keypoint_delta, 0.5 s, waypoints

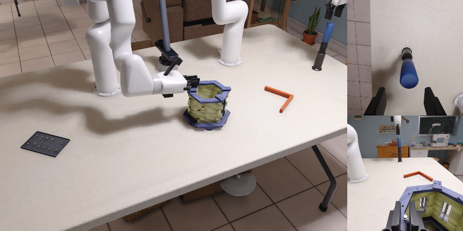R 73 657 1060, 89 16 42, 42 2 -91, 12. L 733 528 1437, 0 100 0, -86 0 -51, 56. Camera 1572, 0 62 79, 100 0 0

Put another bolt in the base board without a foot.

R448450484499527489493538488 L500500500
